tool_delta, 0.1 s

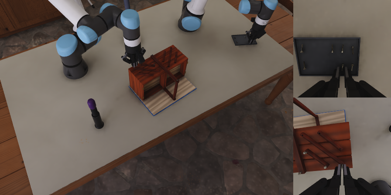R -61 906 812, 2 100 2, -87 3 -49, 5. L 697 1090 1176, 0 100 0, 100 0 9, 10. Camera 1119, 0 83 55, 100 0 0

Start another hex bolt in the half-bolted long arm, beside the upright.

R500500500500500500495 L500500500
